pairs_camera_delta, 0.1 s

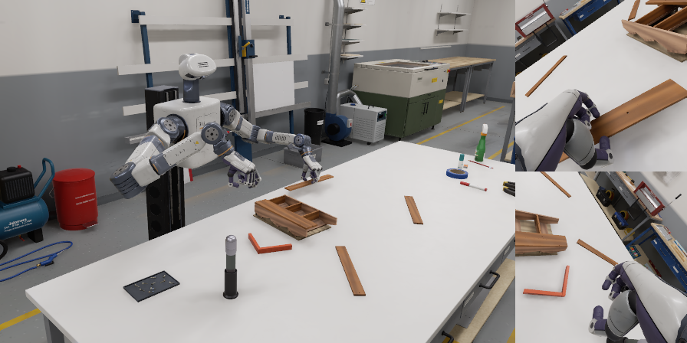R -48 60 1518, -3 94 33, 99 6 -11, 17, tips 17 24 107, 17 69 107, 6 43 74, -10 41 66, -21 39 59. L 256 59 2215, -14 97 19, -64 -23 73, 22, tips 16 -21 107, 17 -71 107, 6 -45 63, -10 -43 56, -21 -42 51. Base. Camera 815, 3 -94 -33

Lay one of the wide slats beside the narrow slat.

R: position x=+0 y=+0 z=+0 grip=-1 thumb thumb_x=+0 thumb_y=+0 thumb_z=+0 index index_x=+0 index_y=+0 index_z=+0 ring ring_x=+0 ring_y=+0 ring_z=+0 little little_x=+0 little_y=+0 little_z=+0 | L: position x=+8 y=-26 z=-13 rotation rx=+0.1 ry=-3.4 rz=-1.2 grip=-15 thumb thumb_x=+1 thumb_y=-18 thumb_z=-7 index index_x=+2 index_y=+17 index_z=-7 middle middle_x=+0 middle_y=+1 middle_z=+1 ring ring_x=+0 ring_y=+0 ring_z=+0 little little_x=+0 little_y=+0 little_z=+0
